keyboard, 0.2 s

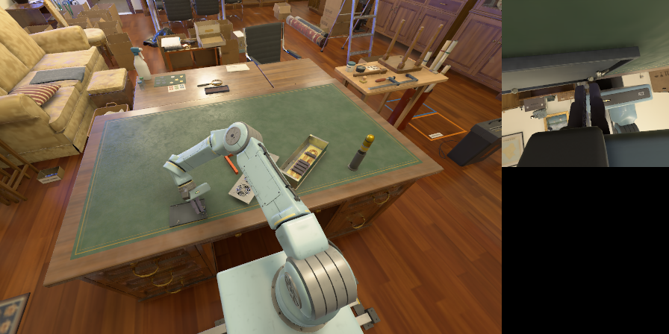R -211 738 397, 41 67 -62, 84 -1 55, 6. Base. Camera 1525, 0 76 65, 100 0 0

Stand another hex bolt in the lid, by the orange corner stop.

> d16 r12 w20 i3 e2 j2 x6
